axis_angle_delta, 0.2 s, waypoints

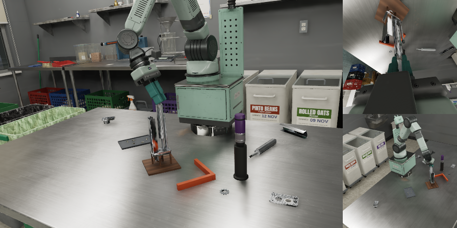R 391 -16 250, -2 47 -88, -100 -3 0, 15. Camera 1164 505 480, -81 -50 -29, -50 86 -9

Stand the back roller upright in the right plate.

position: 0.0 0.0 -1.4; rotation: 0.40 0.89 -0.20 0.3; gripper: 0.5
